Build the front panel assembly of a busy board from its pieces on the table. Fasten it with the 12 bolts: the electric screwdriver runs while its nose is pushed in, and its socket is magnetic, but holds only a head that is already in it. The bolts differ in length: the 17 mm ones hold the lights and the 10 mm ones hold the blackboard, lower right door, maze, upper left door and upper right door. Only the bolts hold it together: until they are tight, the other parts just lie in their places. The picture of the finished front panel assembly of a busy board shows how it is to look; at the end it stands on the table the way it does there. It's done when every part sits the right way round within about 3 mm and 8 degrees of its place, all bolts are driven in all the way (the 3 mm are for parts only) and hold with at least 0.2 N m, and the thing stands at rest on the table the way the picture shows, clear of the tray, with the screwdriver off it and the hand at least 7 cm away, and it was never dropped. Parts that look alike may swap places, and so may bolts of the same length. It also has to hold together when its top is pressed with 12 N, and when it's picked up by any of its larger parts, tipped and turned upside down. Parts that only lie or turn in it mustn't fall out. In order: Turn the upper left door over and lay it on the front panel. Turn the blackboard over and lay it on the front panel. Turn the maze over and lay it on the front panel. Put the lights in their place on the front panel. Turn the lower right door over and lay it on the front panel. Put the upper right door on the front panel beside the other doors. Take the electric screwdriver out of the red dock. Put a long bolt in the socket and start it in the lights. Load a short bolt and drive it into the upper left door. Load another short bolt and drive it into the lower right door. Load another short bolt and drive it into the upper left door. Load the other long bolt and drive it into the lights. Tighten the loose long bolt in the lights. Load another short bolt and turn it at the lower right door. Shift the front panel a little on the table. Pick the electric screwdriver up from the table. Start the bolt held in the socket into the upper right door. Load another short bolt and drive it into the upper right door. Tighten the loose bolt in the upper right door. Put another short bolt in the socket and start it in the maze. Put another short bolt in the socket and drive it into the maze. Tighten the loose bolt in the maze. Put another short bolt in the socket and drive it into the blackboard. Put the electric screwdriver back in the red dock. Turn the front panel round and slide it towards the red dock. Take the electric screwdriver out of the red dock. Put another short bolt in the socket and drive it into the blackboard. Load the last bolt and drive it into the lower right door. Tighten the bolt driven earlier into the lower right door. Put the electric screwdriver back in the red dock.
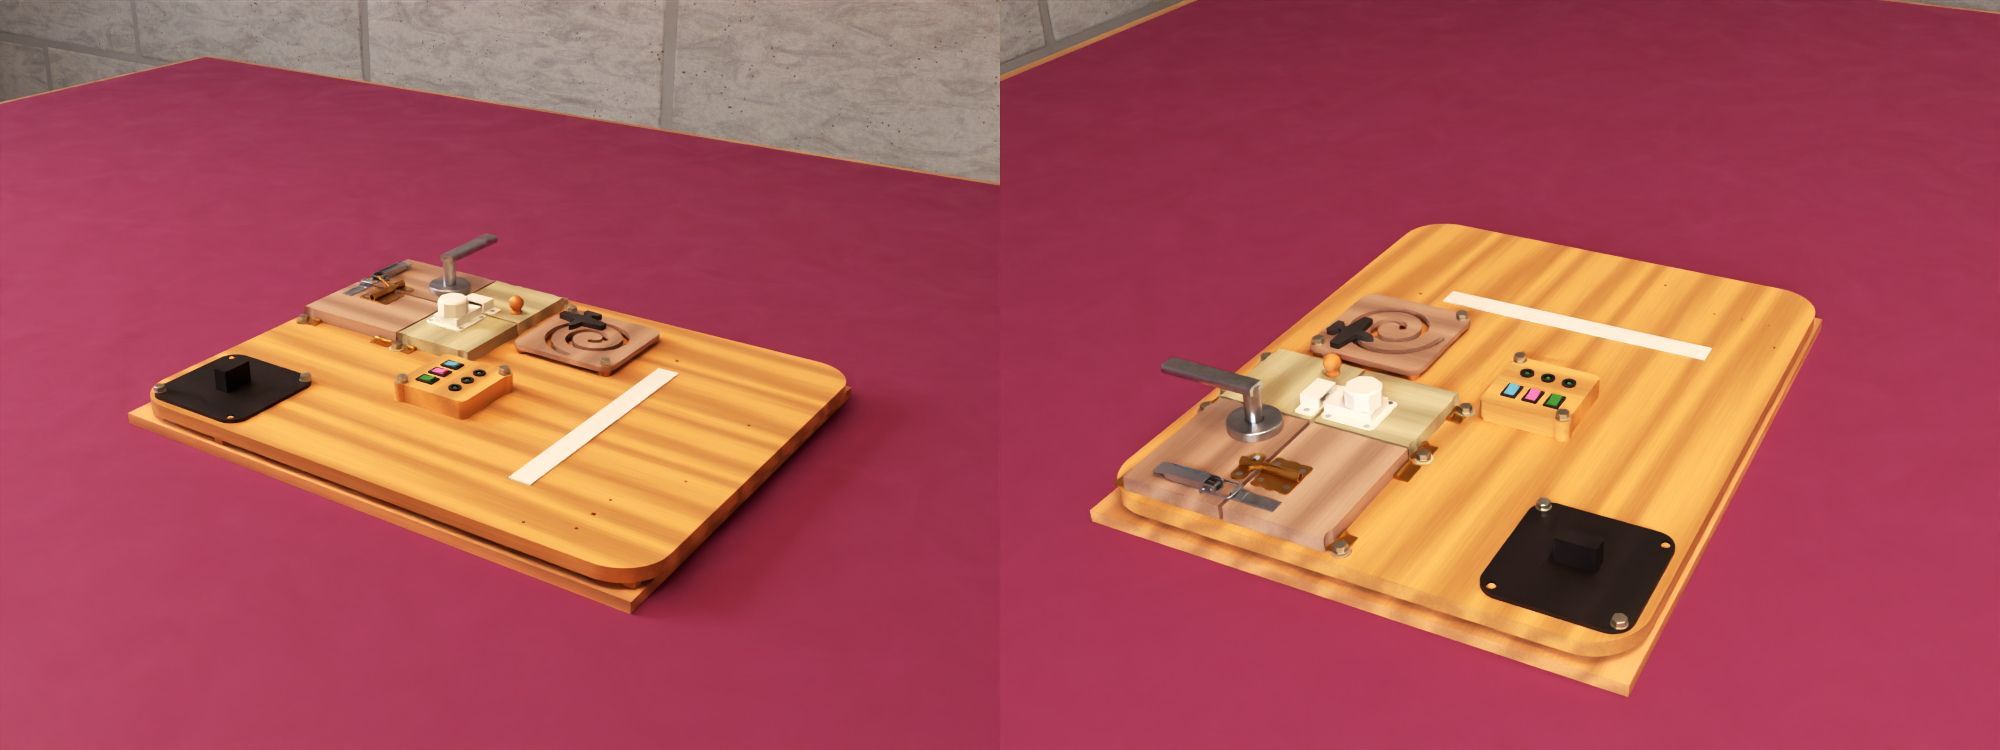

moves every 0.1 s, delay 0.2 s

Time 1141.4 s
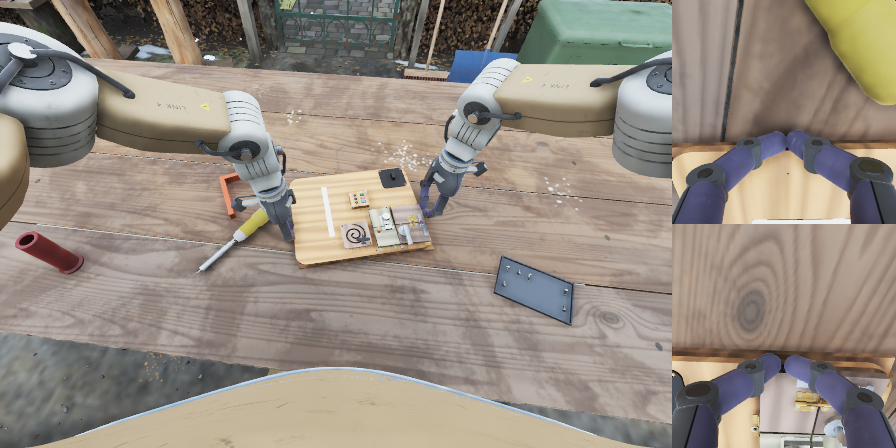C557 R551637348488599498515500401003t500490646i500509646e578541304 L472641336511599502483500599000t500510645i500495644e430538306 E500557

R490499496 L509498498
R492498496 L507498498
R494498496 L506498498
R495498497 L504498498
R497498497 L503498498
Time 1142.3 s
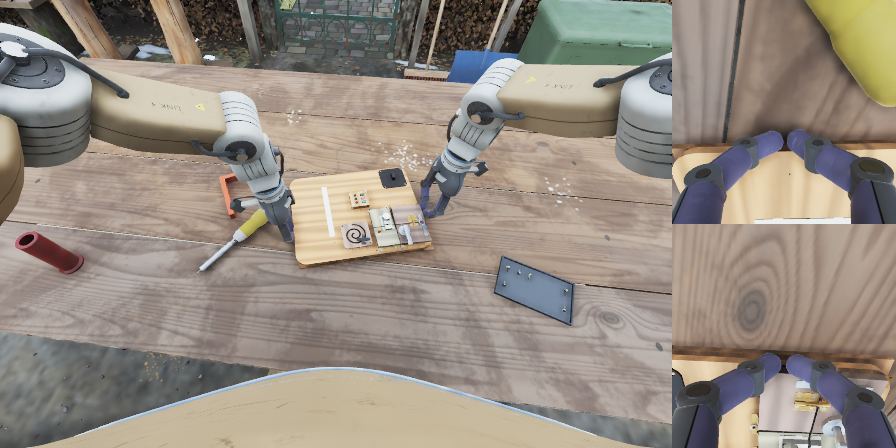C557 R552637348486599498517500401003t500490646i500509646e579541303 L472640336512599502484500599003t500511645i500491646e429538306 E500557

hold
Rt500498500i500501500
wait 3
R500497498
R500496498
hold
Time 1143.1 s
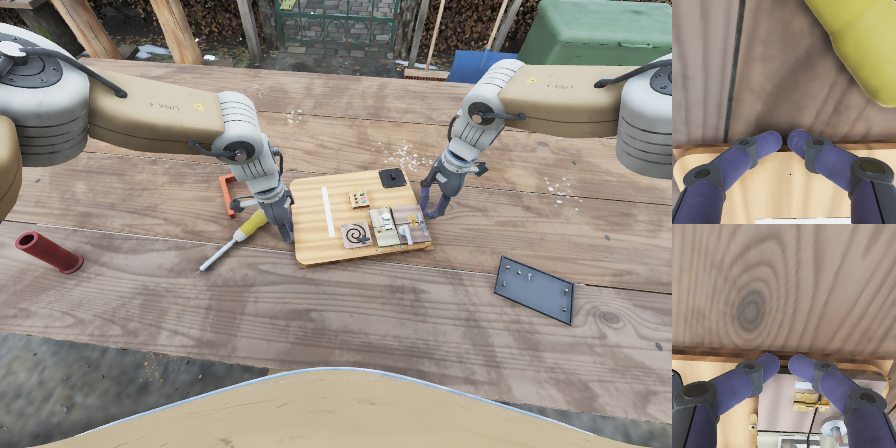C557 R552637348486599498517500401006t500489646i500511647e579541303 L472640336513599502484500599004t500511646i500491646e428538306 E500557

hold
hold
hold
hold
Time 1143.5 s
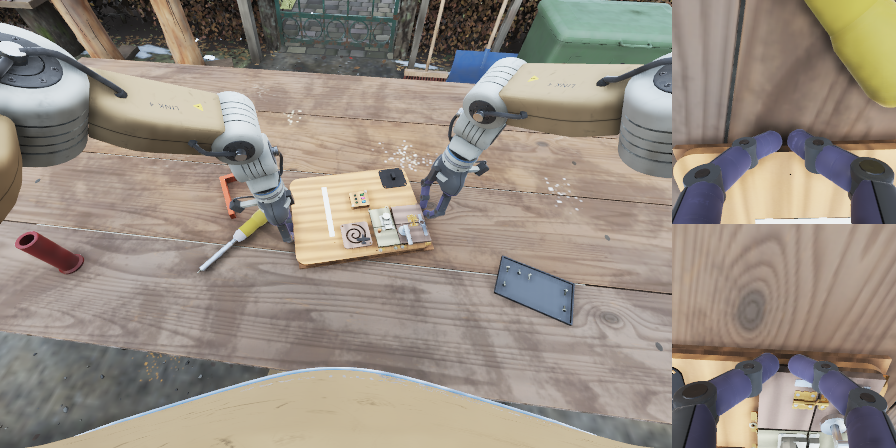C557 R552637348486599498517500401006t500488646i500511647e580540303 L472640336513599502484500599004t500511646i500491646e428538306 E500557

hold
R498498498 L502499499
R497498498 L503499499
R496499498t500500501 L504498499
R495499497 L505498499
R494498497 L506498499
R493498496 L507498499
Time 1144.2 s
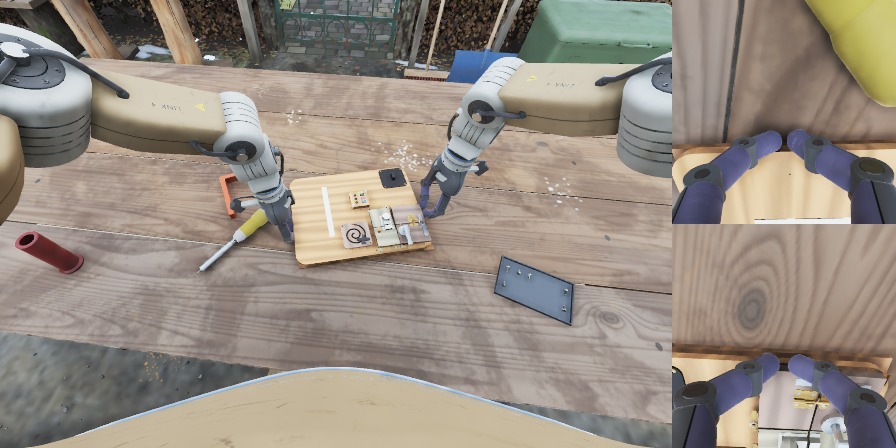C557 R552637348486599498517500401006t500488646i500511647e579540304 L472641336512599502484500599003t500511645i500491646e429538306 E500557

R492499496t500499500 L507498499
hold
hold
hold
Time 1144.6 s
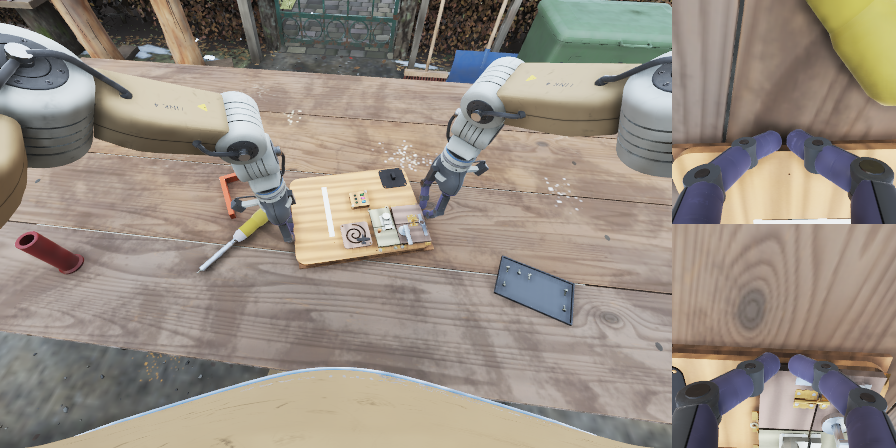C557 R551637348487599498516500401006t500489646i500511647e579540304 L472641336512599502484500599003t500510645i500491646e429538306 E500557

hold
hold
hold
hold
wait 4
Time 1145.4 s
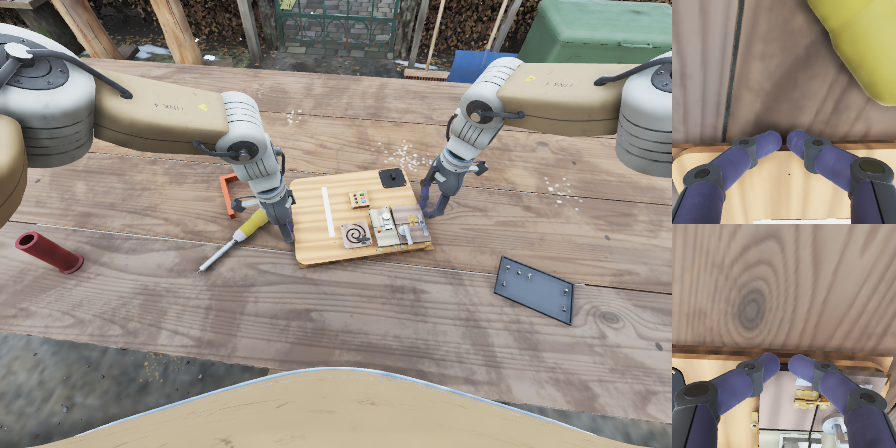C557 R551637348487599498516500401006t500489646i500511647e579540304 L472641336512599502484500599003t500510645i500491646e429538306 E500557

hold
Rt500499500
hold
hold
Rt500499501
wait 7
Ri500501501
hold
Rt500498500
hold
hold
hold
Ri500499499
Rt500499501 L507498499
hold
R491498497 L508498499
Rt500499501
hold
hold
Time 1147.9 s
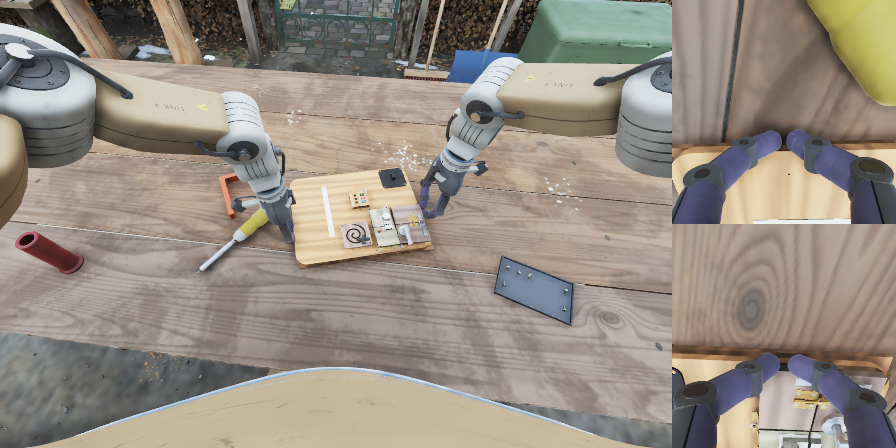C557 R551637348487599498516500401006t500489646i500511646e579540304 L472641336511599502484500599003t500510645i500491646e429538306 E500557

Rt500498501
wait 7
Ri500501500
hold
hold
hold
hold
hold
Rt500497501i500500501
hold
Ri500499500
hold
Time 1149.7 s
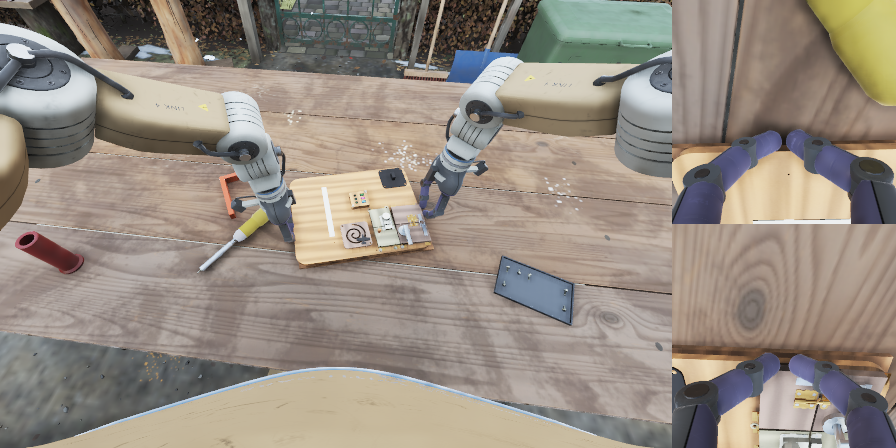C557 R551637348487599498516500401006t500489646i500512647e579540304 L472641336511599502484500599003t500510645i500491646e430538306 E500557

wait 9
Ri500501500
hold
hold
hold
hold
R490499496 L509497499
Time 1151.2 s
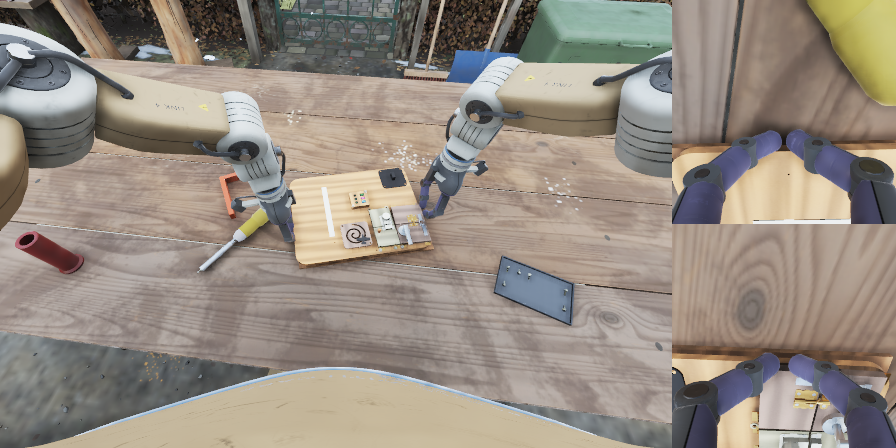C557 R551637348487599498516500401006t500489646i500511647e579540304 L472641336511599502484500599003t500510645i500491646e430538306 E500557

hold
hold
hold
hold
hold
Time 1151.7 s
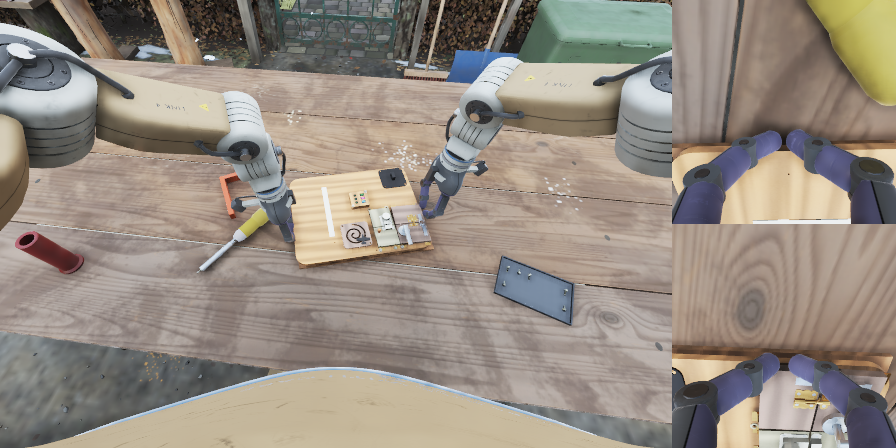C557 R551637348487599498515500401006t500488646i500511647e579540304 L473641336511599502483500599003t500510645i500491646e430538306 E500557

Ri500499500
hold
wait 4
Ri500501500
hold
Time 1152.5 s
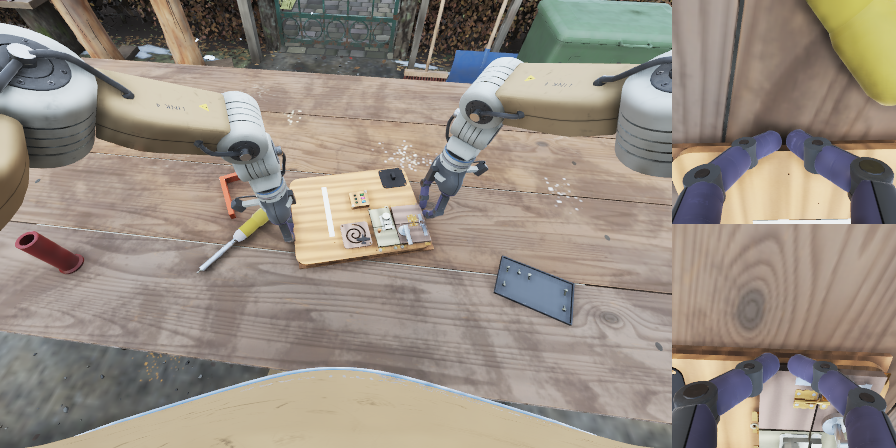C557 R551637348487599498515500401006t500488646i500511647e579540304 L473641336511599502483500599003t500510645i500491646e430538306 E500557

hold
hold
hold
hold
hold
hold
hold
Rt500498501
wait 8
Ri500500501
hold
Ri500499500
hold
L509498499
hold
R489499496 L510498499
hold
Ri500501500
hold
hold
hold
hold
hold
hold
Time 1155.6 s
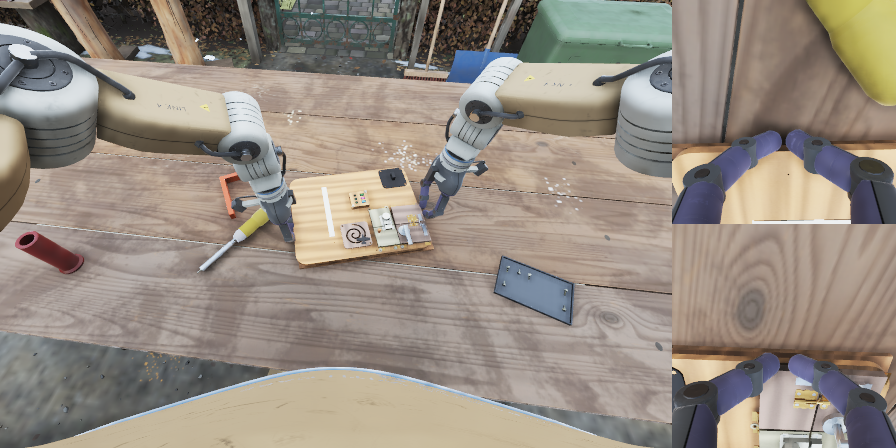C557 R551637348488599498515500401006t500488646i500511647e579540304 L473641336511599502483500599003t500510645i500491646e430538306 E500557

hold
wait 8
Ri500500499
hold
hold
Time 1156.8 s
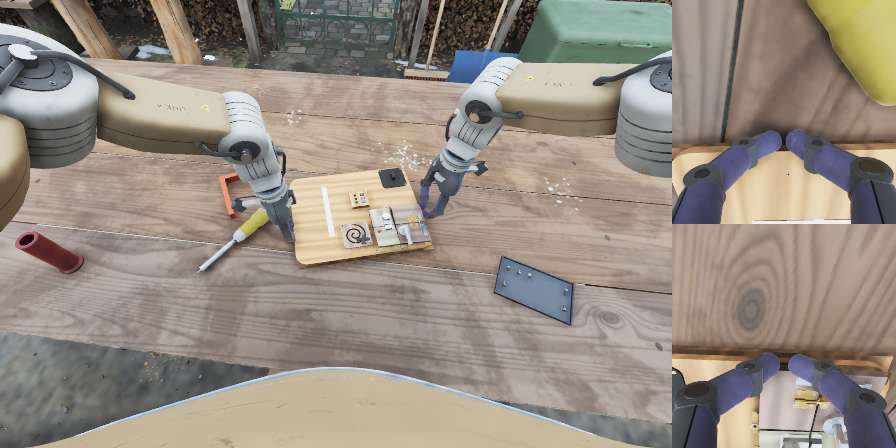C557 R551637348488599498515500401006t500488646i500511647e579540304 L473641336511599502483500599003t500510645i500491646e430538306 E500557

hold
hold
Ri500500501
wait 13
R488499496 L511497499
hold
hold
hold
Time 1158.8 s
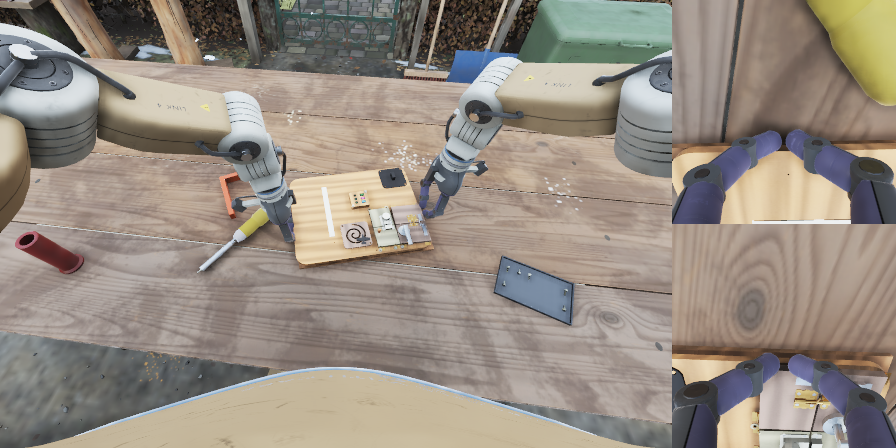C557 R551637348488599498515500401006t500489646i500511647e579540304 L473641336511599502483500599003t500510645i500491646e430538306 E500557

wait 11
Ri500501500
hold
hold
hold
Rt500497500
hold
hold
R488498496
hold
Rt500498502
hold
Ri500500501
hold
Rt500498501
hold
hold
Ri500500499
hold
hold
hold
Rt500499501
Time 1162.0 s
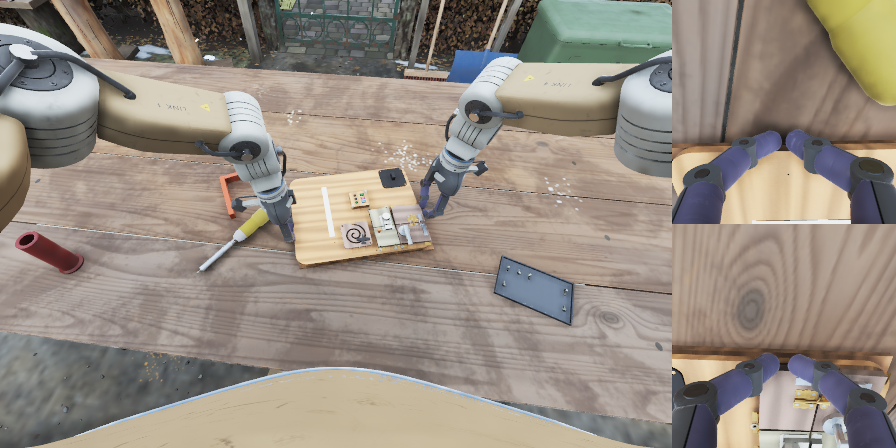C557 R551637348488599498515500401006t500488646i500511646e579540304 L473641336511599502483500599003t500510645i500491646e430538306 E500557

R487499496 L512498499
hold
L512497499
Rt500498501
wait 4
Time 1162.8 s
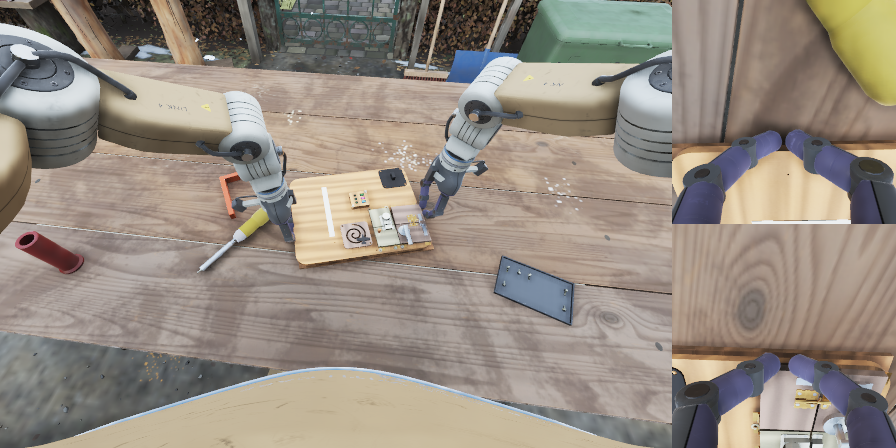C557 R551637348488599498515500401006t500489646i500511646e578540304 L473641336511599502483500599002t500509645i500491646e430538306 E500557

hold
Ri500499501
hold
hold
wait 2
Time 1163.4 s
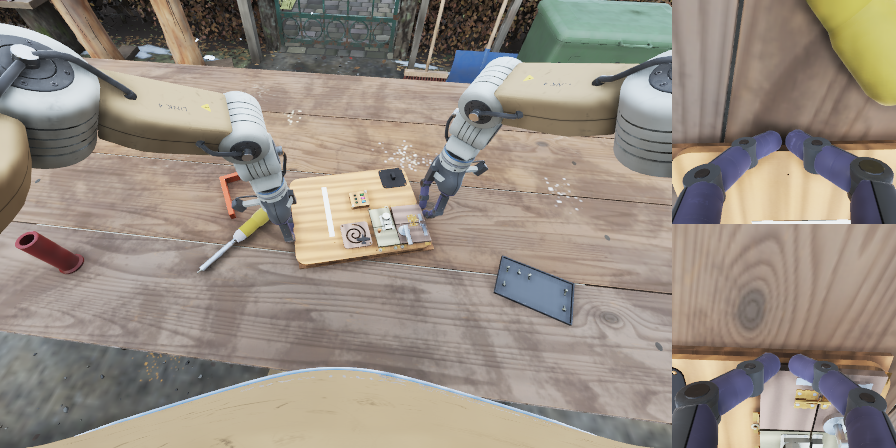C557 R551637348488599498515500401006t500489646i500511647e579540304 L473641336511599502483500599002t500509645i500491646e430538306 E500557

Rt500497500i500500499
hold
hold
Rt500498501
R487498496
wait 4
Rt500499501
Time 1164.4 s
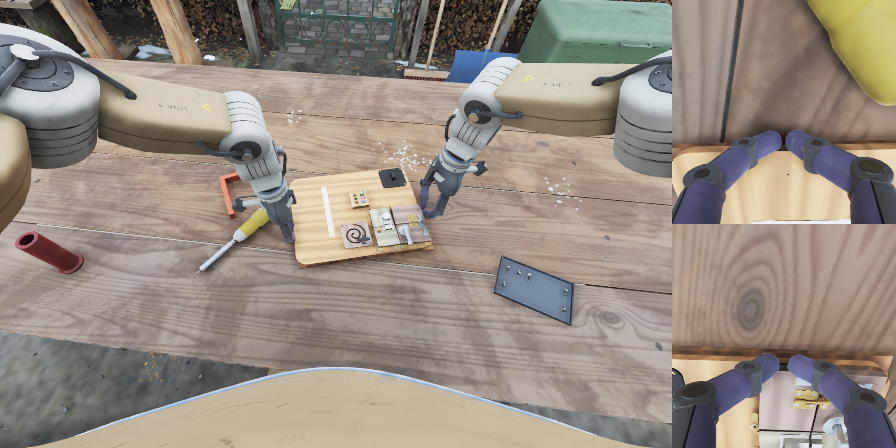C557 R551637348488599498515500401006t500488646i500511646e578540304 L473641336511599502483500599002t500509645i500491646e430538306 E500557

hold
hold
Rt500499501
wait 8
R486499495
hold
Rt500498501 L513497499
hold
hold
Ri500501501
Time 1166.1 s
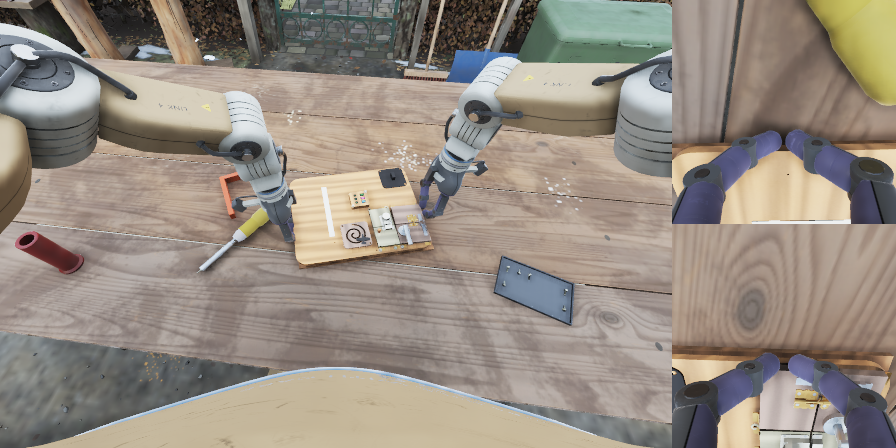C557 R551637348488599499515500401006t500489646i500511646e579540304 L473641336510599502483500599002t500509645i500491646e430538306 E500557

hold
hold
hold
hold
hold
Ri500500499
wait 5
Ri500499501
hold
hold
hold
hold
Rt500498500
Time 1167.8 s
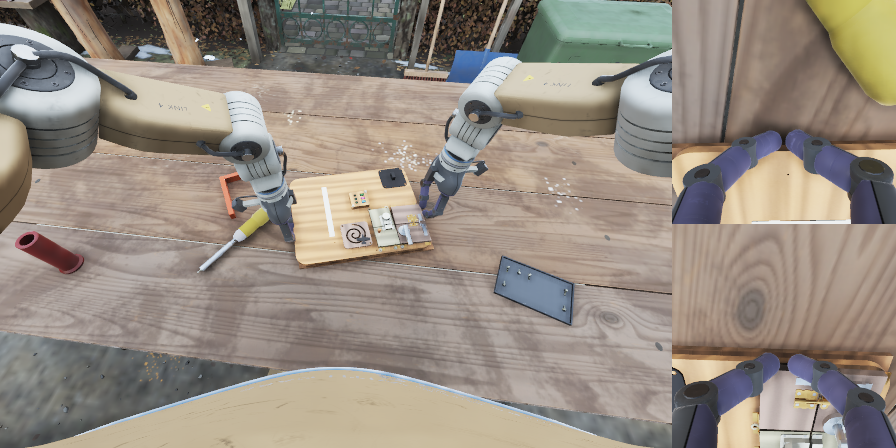C557 R551637348488599499515500401006t500489646i500511647e579540304 L473641336510599502483500599002t500509645i500491646e430538306 E500557

Ri500500499
hold
hold
R486498496t500499501i500501500
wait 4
Rt500499501
hold
hold
hold
R485499495
L514497499
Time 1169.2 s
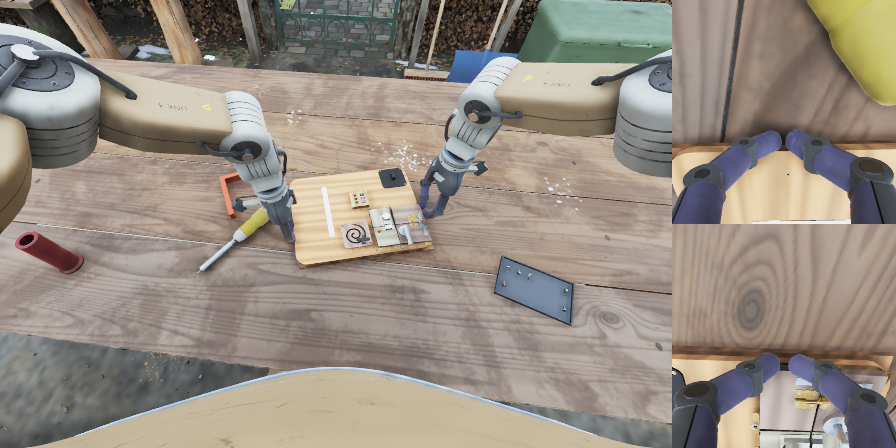C557 R551637348488599498515500401006t500489646i500511646e578540304 L473641336510599502483500599002t500509645i500491646e430538306 E500557

hold
Ri500500501
hold
hold
hold
hold
hold
hold
Ri500500499
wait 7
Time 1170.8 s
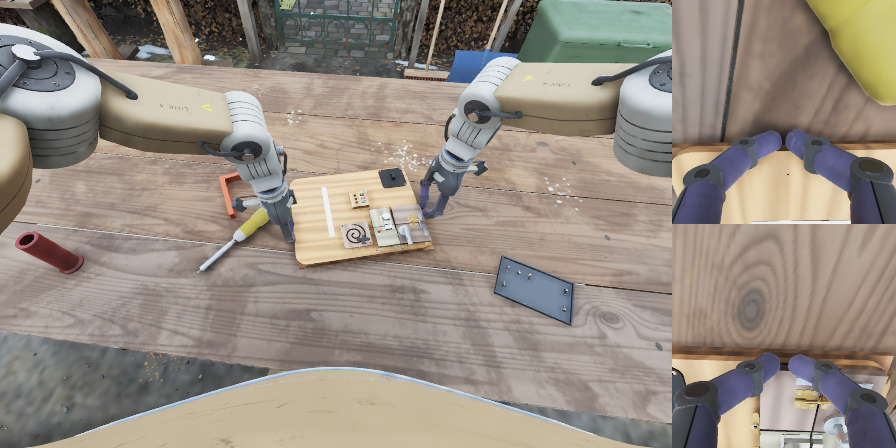C557 R551637348488599499514500401006t500489646i500511646e578540304 L473641336510599502483500599002t500509645i500491646e430538306 E500557

hold
hold
Rt500498500
hold
Ri500499501
hold
R485498495
Rt500499501
hold
hold
Ri500501499
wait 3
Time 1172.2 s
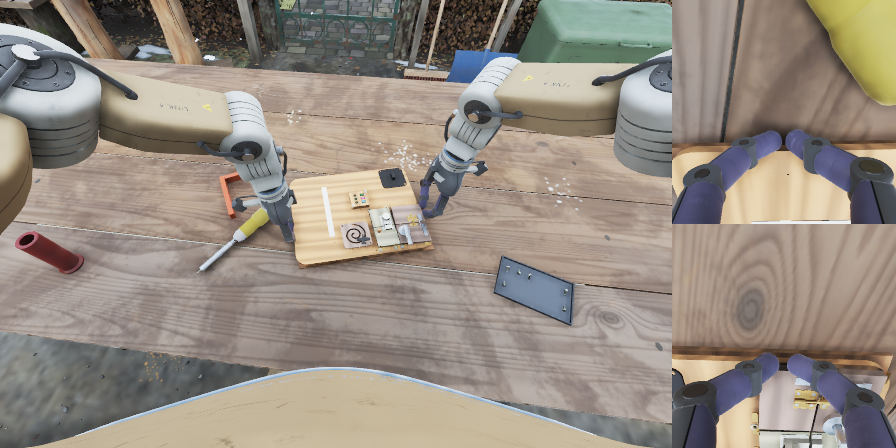C557 R551637348488599498514500401006t500488646i500510647e578540304 L473641336510599502483500599002t500509645i500491646e430538306 E500557

Rt500500501
hold
hold
R484499495i500500501
L515497499
hold
R483499495
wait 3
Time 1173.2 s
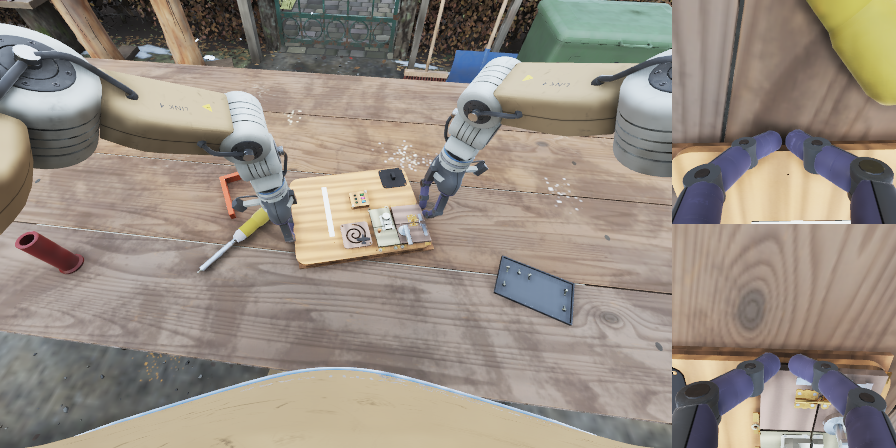C557 R551637348489599499514500401006t500489646i500511647e578540304 L473641336510599502483500599002t500509645i500491646e431538306 E500557

hold
Rt500498500
Ri500500499
hold
hold
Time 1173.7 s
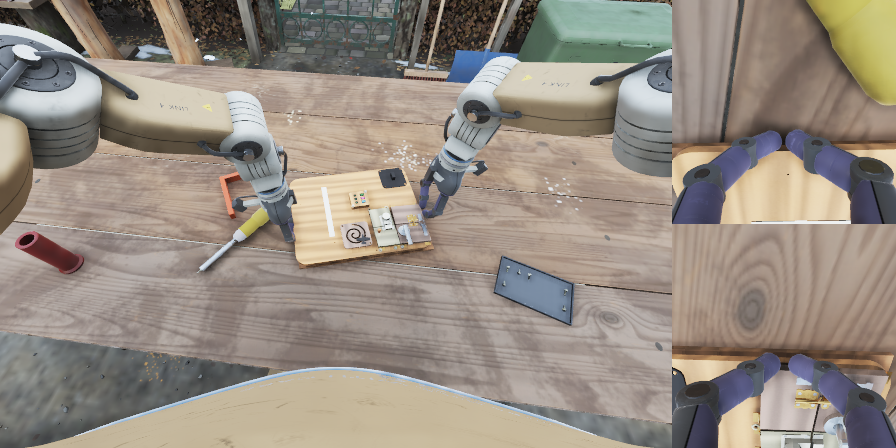C557 R551637348489599499514500401006t500489646i500511647e578540304 L473641336510599502483500599002t500509645i500491646e431538306 E500557

hold
hold
hold
hold
Rt500499501i500500501
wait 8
Rt500498501
hold
hold
hold
hold
hold
hold
Ri500500499
hold
hold
hold
hold
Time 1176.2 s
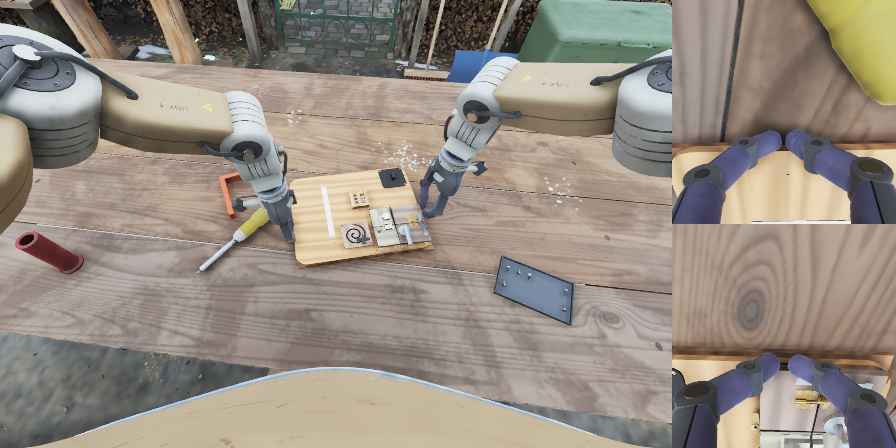C557 R551637348489599499514500401006t500489646i500511646e578540304 L473641336510599502483500599002t500509645i500491646e431538306 E500557

L516497500
R482499495i500500501
hold
hold
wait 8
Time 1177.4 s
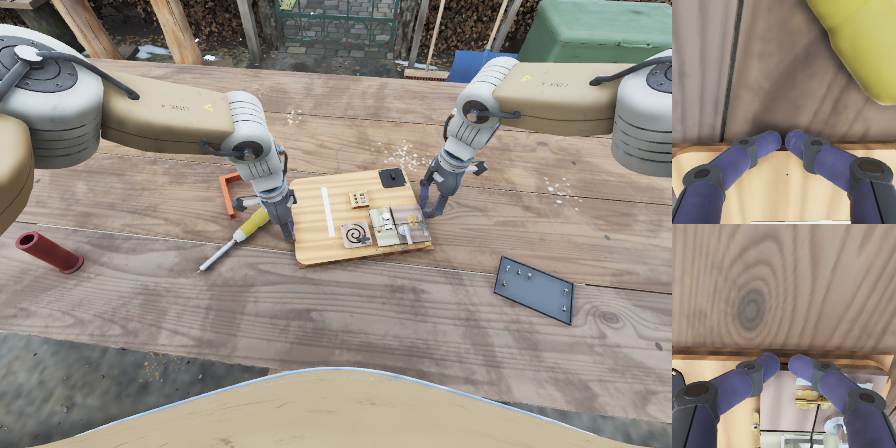C557 R551637348489599499514500401006t500489646i500511647e578540304 L473641336510599502483500599002t500509645i500490646e431538306 E500557

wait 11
Ri500501500
hold
hold
Rt500498502
hold
hold
R482499494t500498501
hold
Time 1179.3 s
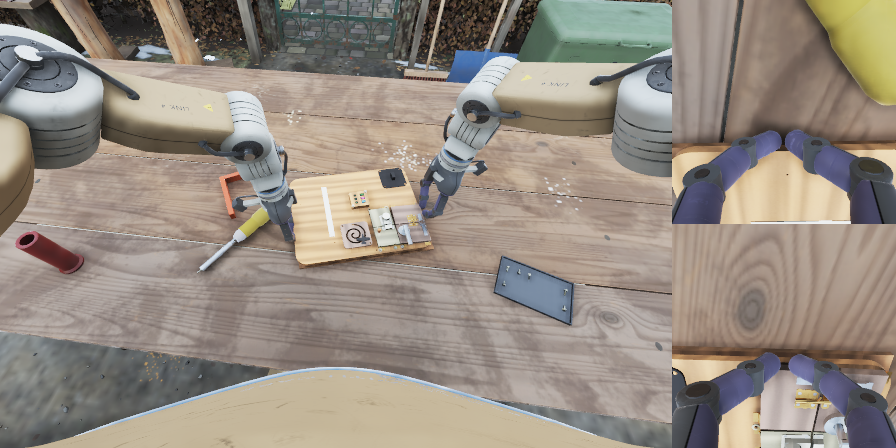C557 R551637348489599499514500401006t500489647i500511647e578540304 L473641336510599502483500599002t500509645i500490646e431538306 E500557

Ri500500499
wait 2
Rt500498500
Ri500500501 L517497499
R481499495
hold
Ri500500501
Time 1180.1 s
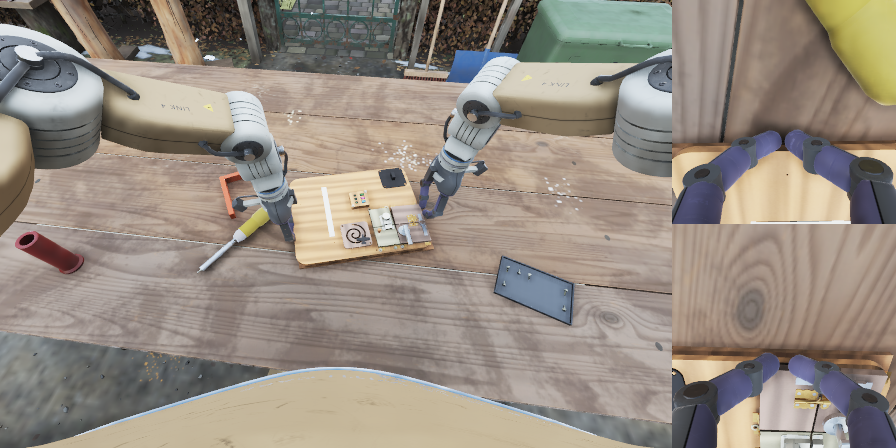C557 R551637348489599499514500401006t500488646i500511646e578540304 L473641336510600502483500599002t500509645i500490646e431538306 E500557

hold
hold
hold
hold
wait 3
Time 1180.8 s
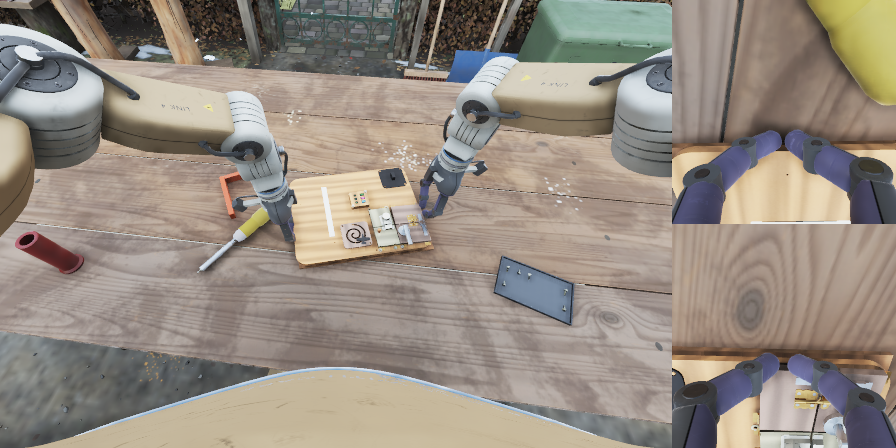C557 R551637348489599499514500401006t500488646i500511647e578540304 L473641336510600502483500599002t500509645i500491646e431538306 E500557

hold
hold
Rt500499501i500501500
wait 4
R481499494
hold
hold
hold
Rt500499500
hold
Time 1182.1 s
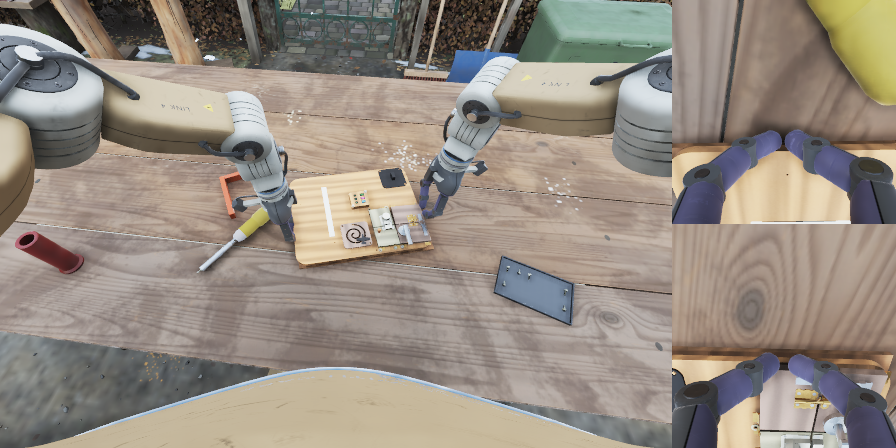C557 R551637348489599499514500401006t500488646i500511647e578540304 L473641336510600502483500599002t500509645i500491646e431538306 E500557

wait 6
Rt500500501
hold
hold
hold
hold
R482499495 L516497499
R484499495 L515497499
R486499495 L513497499
R488499495 L512497498
R490499496t500499500 L511497498
R492499496 L509497498
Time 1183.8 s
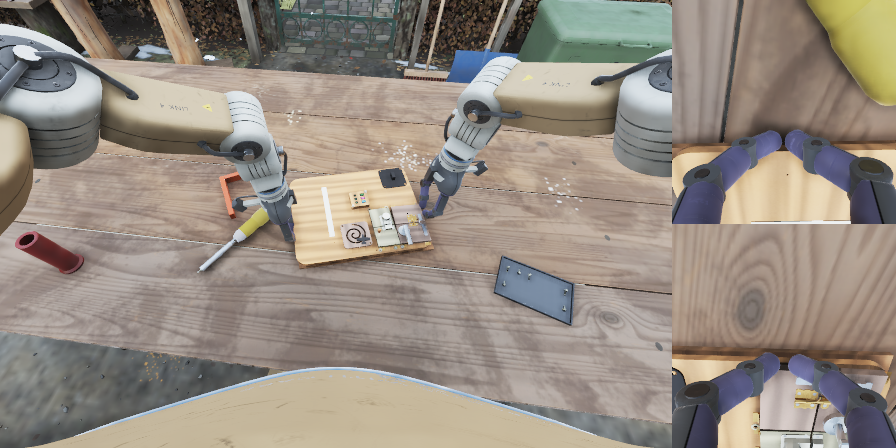C557 R551637348489599499514500401006t500489646i500511647e578540304 L473641336510599502483500599002t500509645i500491646e430538306 E500557

R494499496 L508497498
R496499496 L507497498
R498498497 L505498498
R499498497 L504498498
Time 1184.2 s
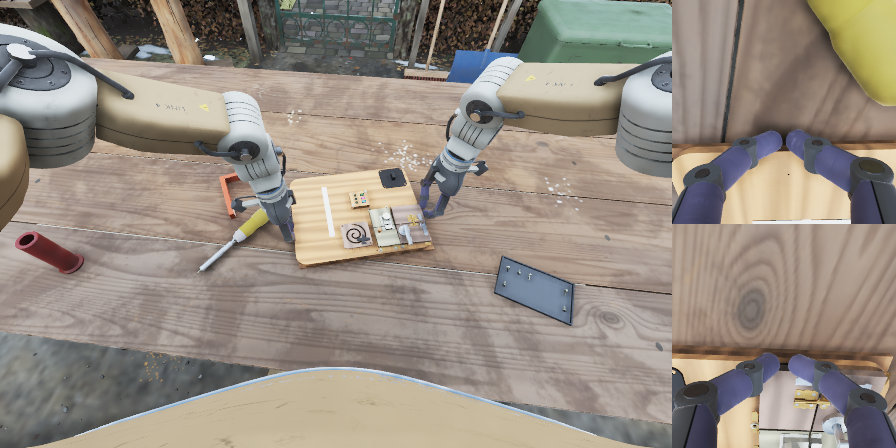C557 R551637348487599498515500401006t500488646i500511647e579540303 L473641336511599502483500599002t500510645i500491646e430538306 E500557

R501499498 L503498498
R503499498 L501498498
R503499498
Rt500501500
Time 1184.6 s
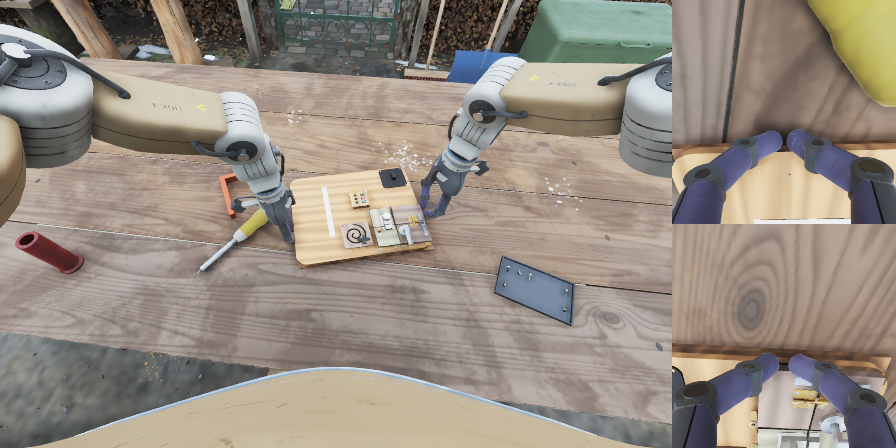C557 R552637348486599498517500401007t500488646i500511647e580540303 L473641336512599502484500599003t500511645i500491646e429538306 E500557

hold
hold
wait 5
R500498498500500498500
R500498498500500496500
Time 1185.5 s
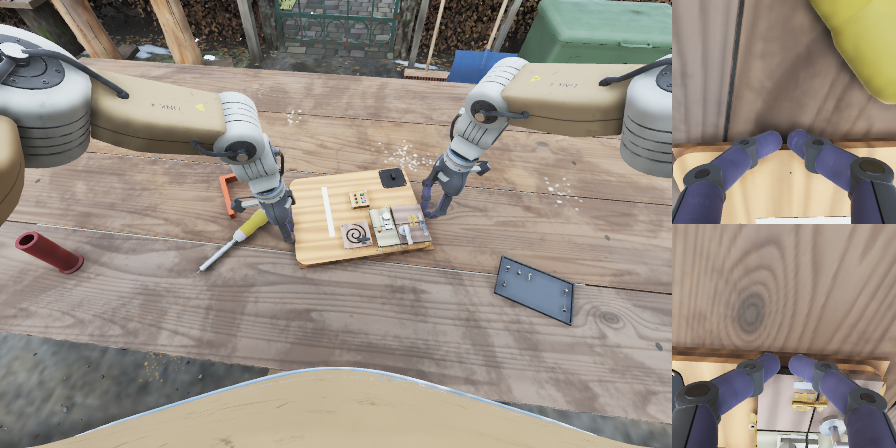C557 R552637348486599498517500401006t500489646i500511647e580540303 L473641336513599502484500599003t500511645i500491646e428538306 E500557

R499498498501500492500
R498498498502500488500
R498499498502500486500
R498499498502500484500
